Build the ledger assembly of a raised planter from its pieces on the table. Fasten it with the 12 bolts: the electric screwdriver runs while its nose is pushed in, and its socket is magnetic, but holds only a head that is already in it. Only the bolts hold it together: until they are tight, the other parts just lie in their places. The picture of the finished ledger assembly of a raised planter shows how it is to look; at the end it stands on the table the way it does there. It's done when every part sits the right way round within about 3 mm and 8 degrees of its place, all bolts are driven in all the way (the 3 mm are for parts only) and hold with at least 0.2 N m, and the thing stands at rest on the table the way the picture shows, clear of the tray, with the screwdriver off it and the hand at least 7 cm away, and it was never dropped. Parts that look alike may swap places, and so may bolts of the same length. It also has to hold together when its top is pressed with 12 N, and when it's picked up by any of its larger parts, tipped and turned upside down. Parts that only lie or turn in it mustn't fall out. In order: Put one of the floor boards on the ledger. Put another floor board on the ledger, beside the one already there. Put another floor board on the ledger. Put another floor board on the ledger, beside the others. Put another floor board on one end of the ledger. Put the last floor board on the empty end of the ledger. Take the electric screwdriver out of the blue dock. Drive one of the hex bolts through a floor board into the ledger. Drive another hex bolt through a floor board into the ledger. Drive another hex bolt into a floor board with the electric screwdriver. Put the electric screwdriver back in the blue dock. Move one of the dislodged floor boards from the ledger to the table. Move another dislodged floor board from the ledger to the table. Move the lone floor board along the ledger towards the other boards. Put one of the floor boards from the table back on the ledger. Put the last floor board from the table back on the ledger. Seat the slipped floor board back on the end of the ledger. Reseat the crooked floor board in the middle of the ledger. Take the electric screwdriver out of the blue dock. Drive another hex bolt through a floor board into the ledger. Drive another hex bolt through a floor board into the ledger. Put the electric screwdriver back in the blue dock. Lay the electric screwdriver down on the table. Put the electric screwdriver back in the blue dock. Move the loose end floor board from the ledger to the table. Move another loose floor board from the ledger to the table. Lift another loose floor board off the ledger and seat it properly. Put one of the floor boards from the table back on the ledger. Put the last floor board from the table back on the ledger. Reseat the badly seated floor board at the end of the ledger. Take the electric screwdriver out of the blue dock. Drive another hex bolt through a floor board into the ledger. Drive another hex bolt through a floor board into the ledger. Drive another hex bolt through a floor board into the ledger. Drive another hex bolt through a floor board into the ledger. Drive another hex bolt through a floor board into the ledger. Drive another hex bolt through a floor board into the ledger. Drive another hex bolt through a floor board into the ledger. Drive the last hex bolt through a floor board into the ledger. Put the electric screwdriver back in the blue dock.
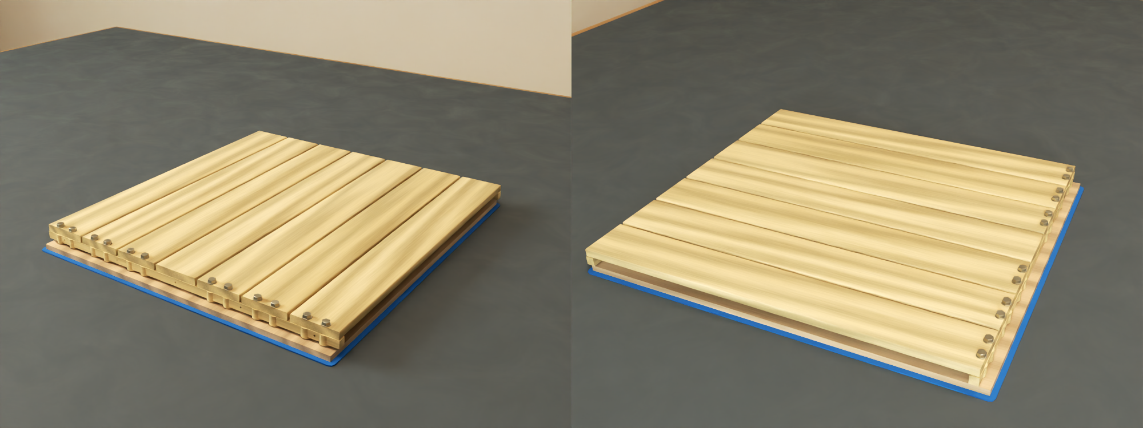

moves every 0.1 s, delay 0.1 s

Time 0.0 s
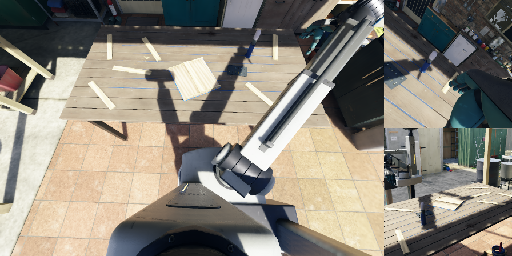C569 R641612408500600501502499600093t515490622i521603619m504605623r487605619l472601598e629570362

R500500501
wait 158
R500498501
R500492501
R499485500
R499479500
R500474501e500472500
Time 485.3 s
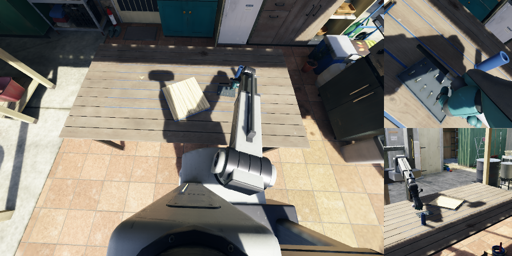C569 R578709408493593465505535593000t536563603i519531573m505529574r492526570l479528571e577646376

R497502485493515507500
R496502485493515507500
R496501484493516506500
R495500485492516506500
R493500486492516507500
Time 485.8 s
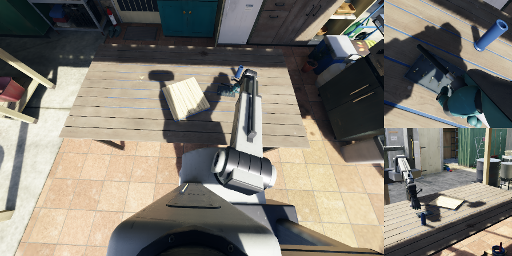C569 R575710398470586459527549583000t536563603i519532573m505529574r492526570l479528571e578646372

R491500487493516506500
R490499488493516506500
R491499489493516507500
R492499491493515507500
R491499492493515506500i500498494
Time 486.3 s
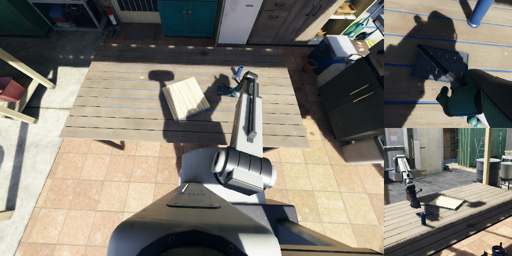C569 R569709392447575461542564565000t536563603i519532573m505529574r492526570l479528571e579647369

R490498493493516506500
R490497495493516506500
R490497496493516506500
R490498496493516506500
R489498497493516507500
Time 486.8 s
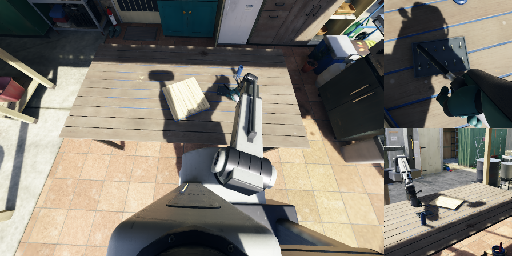C569 R562708389426562472551577538000t536563603i519531573m505529574r492526570l479528571e578648367

R488499498493516507500
R488499499493515506500
R488499501493515506500
R489498502493516507500
R489498503493516507500
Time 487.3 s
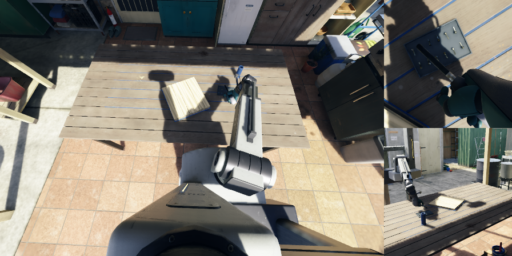C569 R555707389414550487548586515000t536563603i519531573m505529574r492526570l479528571e578650366

R490498505493516506500
R489499506493516506500
R489501507493516506500
R490503508493516506500
R491506508494514505500
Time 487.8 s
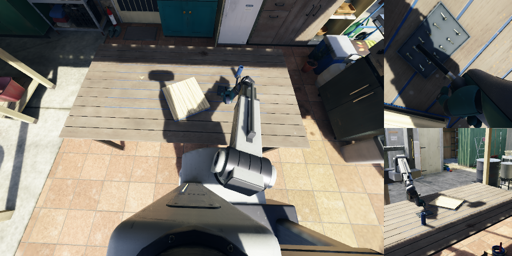C569 R548707394408538511537592488000t536563603i519531573m505529574r492526570l479528571e576653366

R493509506496510504500
R496509504498506502500i501499494
R499505502499503501500
hold
R501499500
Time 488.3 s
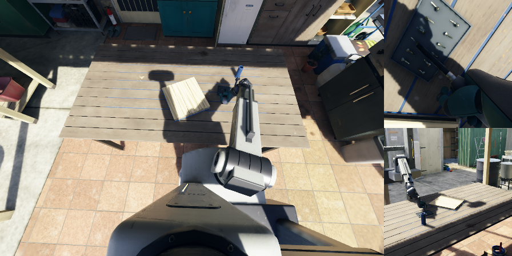C569 R547710395408535517532593482000t536563603i519532573m505529574r492526570l479528571e576657366

hold
hold
Rr499503485
hold
R500500500500500499500
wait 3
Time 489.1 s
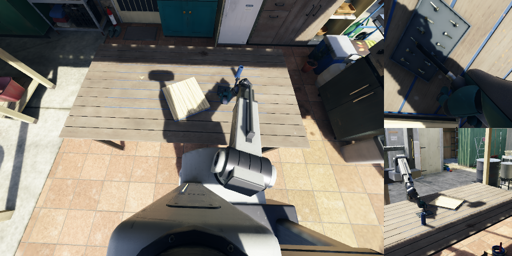C569 R547710395408535517532593482000t536563603i519531574m505529574r492526570l480528571e576657366

hold
hold
hold
Rr499503484
hold
Ri501498495
Rl504499476
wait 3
Ri500498494
R501500501
R500502501499500499500l503498476
R500504501499500498500
R500503501499500498500
R500502501
hold
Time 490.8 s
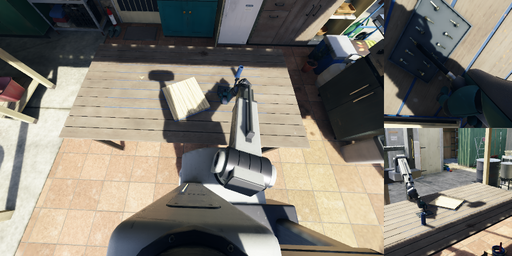C569 R546712396409537517534592481000t536563603i519531573m505529574r492526570l479527571e575658367

R501501500i501499495
R501502499
hold
R500501500
R500501501
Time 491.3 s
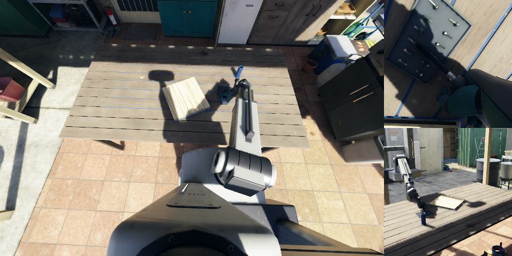C569 R546712395409537517534592481000t536563603i519531574m505529574r492526570l479527571e575658366

R501502501
hold
R500499500
R500499501
hold
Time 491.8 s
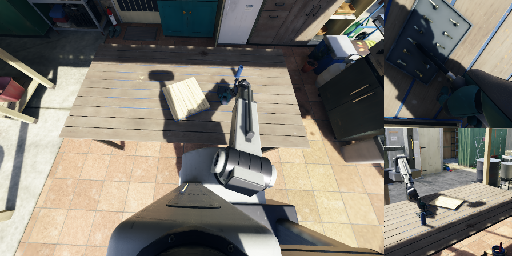C569 R546713395409537517534592482000t536563603i519531574m505529574r492526570l479527571e575659367

hold
hold
hold
Rl504499476
Rr498503485
hold
Ri500499495
hold
Rr500504485
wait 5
Rl503499477
hold
R500500502499501500500
R499500504
R500500504i501499495
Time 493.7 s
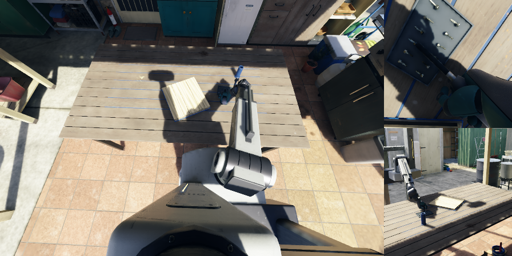C569 R546713396409537518534592481000t536563603i519532573m505529574r492526570l480528571e575659367

R501499505
R502499506
R502500507
R502500507
R502500506
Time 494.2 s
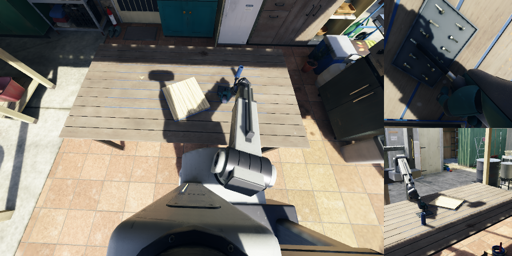C569 R547713399409537518534592481000t536563603i519532573m505529574r492526570l480528571e575659370

Rl502498477
Ri501498495r500503485
hold
hold
Rl503499477
hold
hold
hold
Rl503499476
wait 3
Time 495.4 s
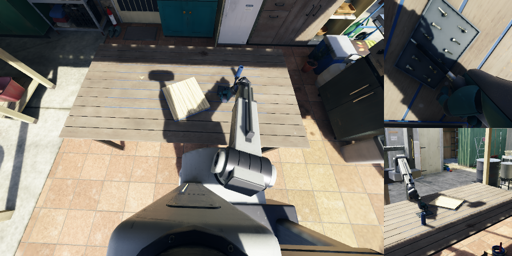C569 R547713400409537518534592481000t536563603i519531574m505529574r492526570l480528571e576659371

hold
hold
Ri500499495
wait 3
R501500502
R501499503500501502500r499503485
R500497503501503507500
R500496503502504511500
R500495503503505512500
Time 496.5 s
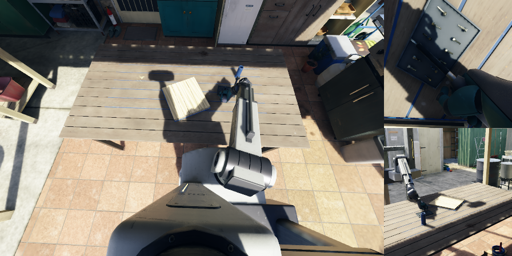C569 R547711401406526523522596482000t536563603i519532573m505529574r492526570l480528571e578661370

R500494504503505512500
R501495504502505512500
R501495503502505513500
R501495502503504513500
R501495503503504512500
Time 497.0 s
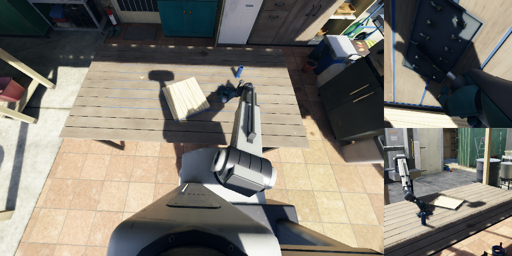C569 R547707403406503533498599486000t536563603i519532573m505529574r492526570l480528571e584667366

R501495503503505512500i501498496
R502495503503505512500
R502495502503504512500
R502495502502504512500
R503495502502505512500
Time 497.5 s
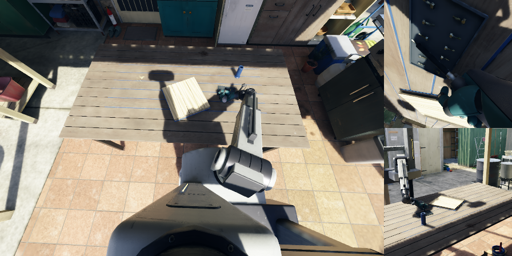C569 R548704404410482540477597491000t536563603i519531574m505529574r492526570l480528571e588674363

R503495502502505512500
R503496502503505512500
R503496502503505512500
R503496502502505512500
R503497502502505512500
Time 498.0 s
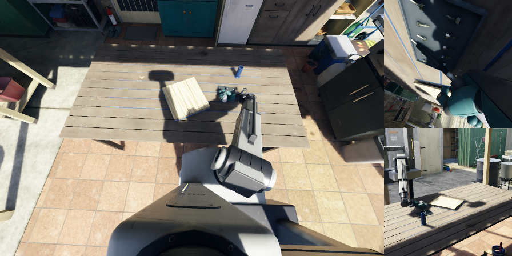C569 R550701405421460547455589500000t536563603i519531574m505529574r491526570l480528571e591682359

R504497502502505512500
R504497501502504510500i501499495
Rr500503485
hold
hold
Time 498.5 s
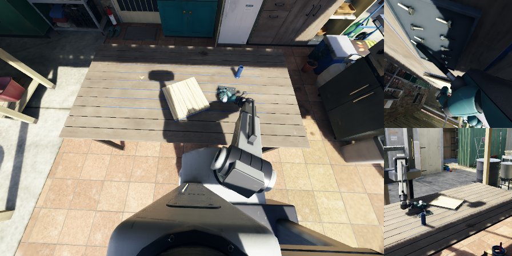C569 R551699405430449549444582505000t536563603i519531574m505529574r492526570l480528571e591687357

hold
hold
hold
hold
hold
hold
Ri500499495
hold
hold
hold
hold
hold
hold
hold
Ri501498496
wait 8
R501500501499499500500i501499496
R502500501499498500500
R502499501
R502498501500498501500l502499477
R502498501500497501500
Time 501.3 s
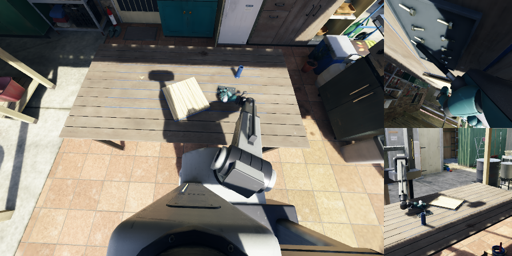C569 R552699405429449548443582504000t536563603i519531574m505529574r492526569l480528571e592687359

R502498501
R502498502
R501498502l503499477
R500498502500499499500
R500498502
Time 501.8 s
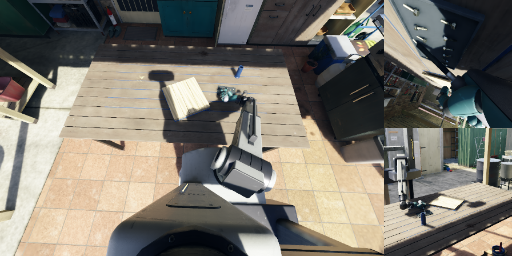C569 R552698405428449547443582502000t536563603i519531574m505529574r492526569l480527571e593686359

R500498502
Ri500499495
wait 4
Rl503499476
Ri501499496
hold
hold
R500500501
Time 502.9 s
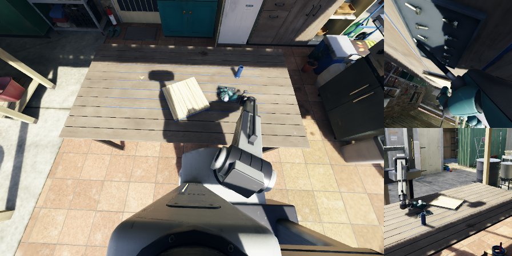C569 R552698405428449547443582502000t536563603i519532573m505529574r492526569l480527571e593686359

R499499499r499503485
R498498497
R496495494i501498496
R495494492
R493494489
R493496490
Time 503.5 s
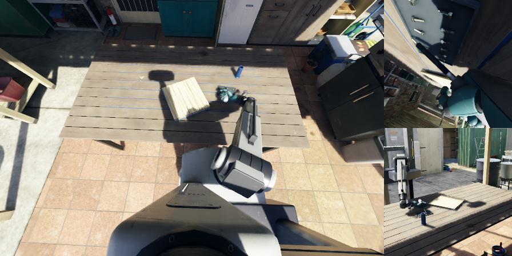C569 R551696402428449546443582503000t536563603i519531574m505529574r492526569l480527571e591684355

R495498494
hold
hold
hold
hold
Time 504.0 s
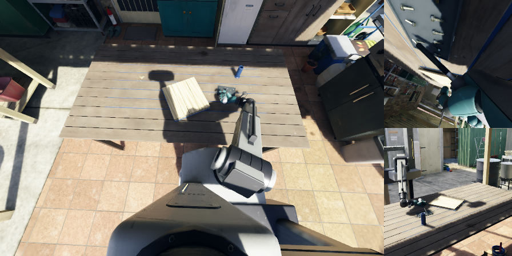C569 R549695400428449546443582503000t536563603i519531574m505529574r492526569l480527571e590683354

Rl504499476
hold
hold
hold
Rl503499477
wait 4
R496495500498499499500l503499477
R490489498494497497500
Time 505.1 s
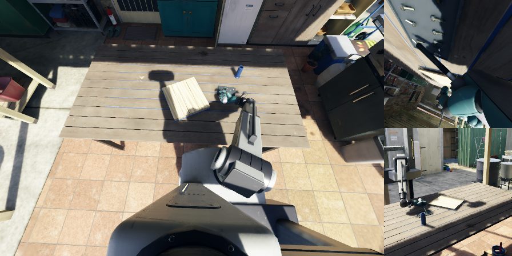C569 R549695400428449546443582502000t536563603i519531574m505529574r492526569l480528571e589682354

R481486495491496495500i500499495
R472485492489495494500
R464485489488494493500r500504485
R459486485487493492500
R458488482486493492500l502499477
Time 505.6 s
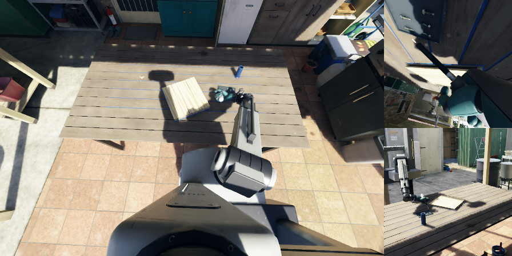C569 R534688395419465547452586482000t536563603i519532573m505529574r492526569l480528571e576666353

R458490481486493493500
R457491481487493493500
R457493481488493493500l503499477
R457494480487493493500
R455494480487493493500
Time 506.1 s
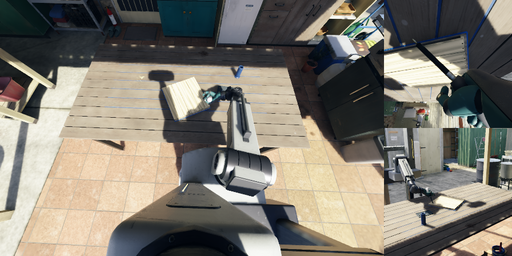C569 R508684383410490542469583454000t536563603i519532573m505529574r492526569l480527571e556654350

R455493481487492493500i501499496
R455494482487492493500r499503485
R456495482486493492500
R455496480486493492500i501498496
R456498478486492493500
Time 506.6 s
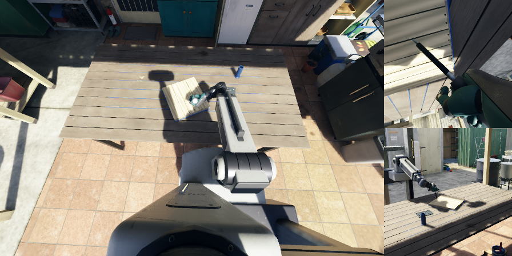C569 R485682373406510532485573434000t536563603i519532573m505529574r492526569l480527571e534645350

R458500475486492493500
R463501473487493493500
R467502471487493494500
R471503474487493494500
R474504481488493494500
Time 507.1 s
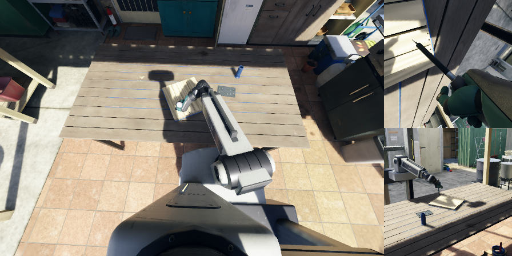C569 R462684356405529514504554416000t536563603i519531574m505529574r492526569l480527571e514643348

R480506487489494494500
R486507492491495495500
R492505496494496497500
R498502500497498499500
R501500501i501499496
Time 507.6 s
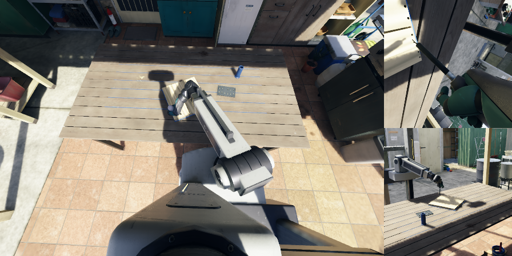C569 R455687351407537502514541410000t536563603i519531574m505529574r492526569l480527571e505646352

hold
hold
hold
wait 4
R504499501
R506500500
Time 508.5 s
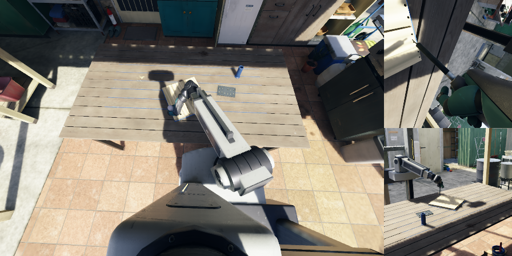C569 R455687351407537502514541410000t536563603i519531574m505529574r492526569l480527571e506646352

R507500500
R507501501
R507501502l503499476
R504501502
R502501501i500499496
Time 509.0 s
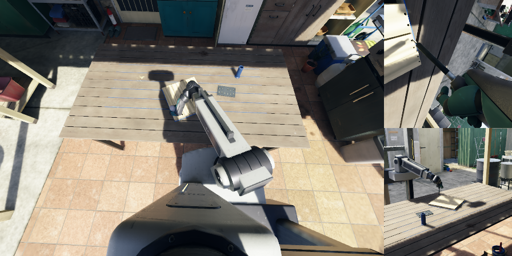C569 R458687352407537502514541410000t536563603i519531574m505529574r492526569l480527571e508646352

R501501500
hold
R500500500
R500500500
R500501500
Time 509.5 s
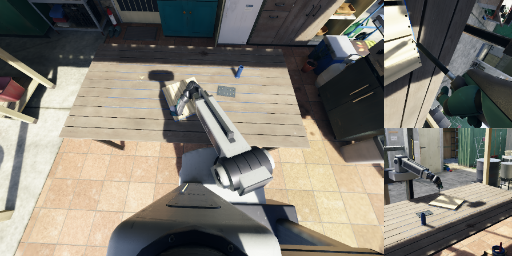C569 R458688351407537502514541410000t536563603i519532573m505529574r492526569l480527571e508647352

hold
R501501500
hold
R501500500i501498496
R501499501
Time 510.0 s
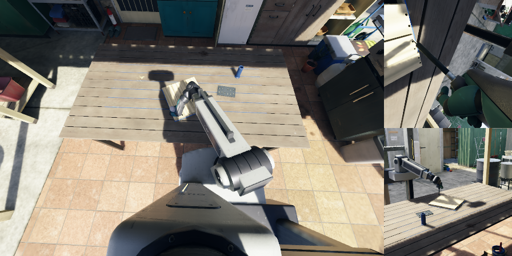C569 R458689351407537502514541410000t536563603i519531574m505529574r492526569l480527571e507647351

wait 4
Ri501499496
hold
hold
R502498501
hold
hold
R501499500
hold
hold
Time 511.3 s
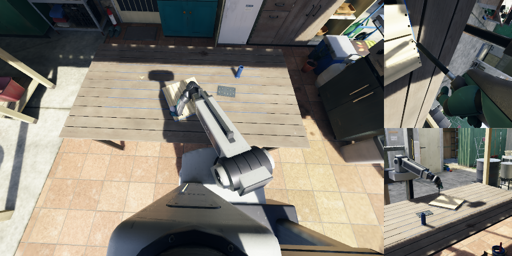C569 R458688351407537502514541410000t536563603i519531573m505529574r492526569l480528571e508647351

Rl503499477
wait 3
R501499501
R500499501
R499500501
R500501501
R501501501
R501501500
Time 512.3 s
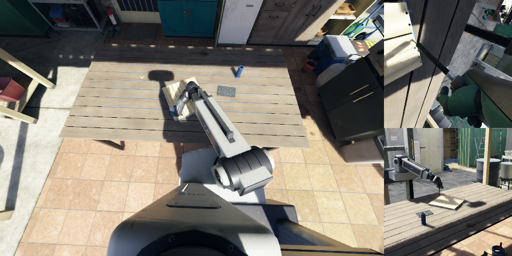C569 R457689351407537502514541410000t536563603i519531573m505529574r492526569l480527571e507647352

hold
R500500500r500503484
hold
R500500501500500501500
R504497504497500504500
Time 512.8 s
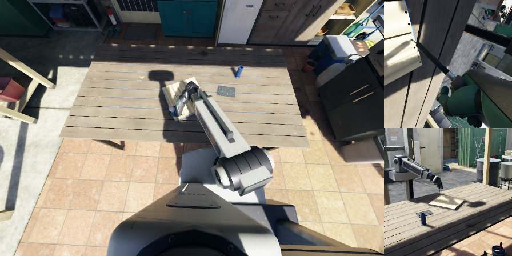C569 R457689351407537502514542410000t536563603i519531573m505529574r492526569l480527571e507647351

R509493509493500509500
R513491512490500512500
R514491512489500513500
R513492511490500512500r499503485
R512494510491500511500
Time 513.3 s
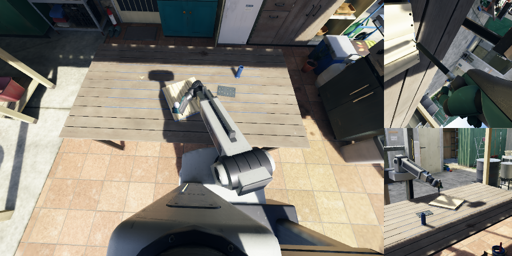C569 R463684356402517498507528404000t536563603i519531573m505529574r492526569l480528571e515655360

R508497507494500508500
R504500503
R502500501
R503500501
R503500501l502499477
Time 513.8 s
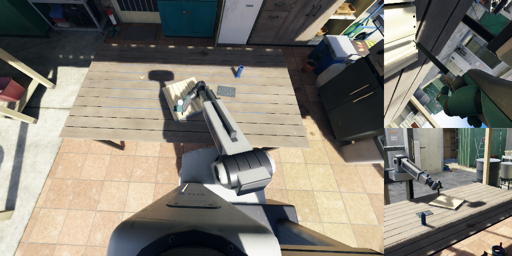C569 R465684357401510497505524403000t536563603i519531573m505529574r492526569l480527571e518658363

R503500501
R503500501
R503500501
Rl503499477
hold
